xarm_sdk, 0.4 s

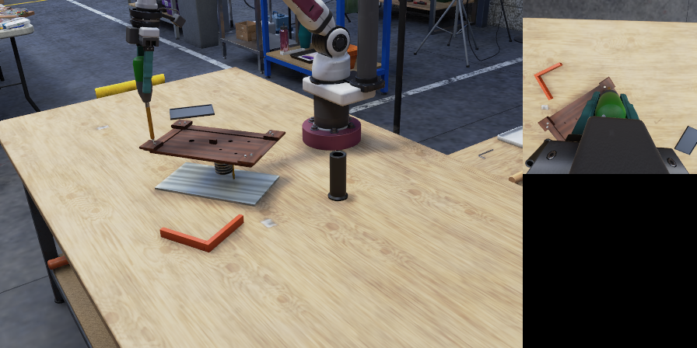R 528 -39 271, 19 -1 -98, -7 -100 0, 37. Camera 957 1205 667, -45 -77 -45, -84 53 -6
arm.set_servo_cartesian([527.9, -38.7, 270.7, -179.8, -11.1, -4.1])
arm.set_gripper_position(398)

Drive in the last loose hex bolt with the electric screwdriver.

arm.set_servo_cartesian([527.4, -38.0, 267.0, -179.8, -11.2, -4.1])
arm.set_gripper_position(292)
